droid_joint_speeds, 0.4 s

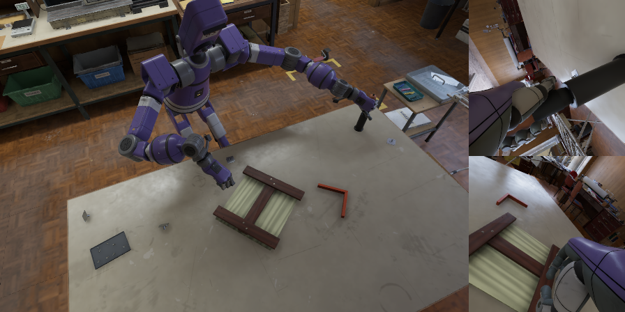R joints 82 54 -43 110 59 -76 23, 554 -212 172, 0 -1 -100, 94 35 -1, 4, tips 18 33 107, 18 61 108, 6 43 74, -10 41 66. L joints 88 61 -64 54 11 -28 -7, 647 670 153, 23 91 -34, -95 28 10, 0, tips 66 -96 78, 21 -29 72, 5 -25 65, -11 -24 58. Torso joints 381. Base. Camera 1083 -491 1119, -51 33 -79, 60 80 -5

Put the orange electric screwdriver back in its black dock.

[0.00, 0.00, 0.00, 0.00, 0.00, 0.00, 0.00, 0.96, 0.000, 0.000, 0.000, 0.000, 0.000, 0.000, 0.000, 0.000, 0.000, 0.000, 0.000, 0.000, 0.09, -0.11, -0.03, -0.22, 0.07, 0.09, -0.12, 1.00, 0.000, 0.000, 0.000, 0.000, 0.000, 0.000, 0.000, 0.000, 0.000, 0.000, 0.000, 0.000, 0.000, 0.000, 0.000, 0.000]
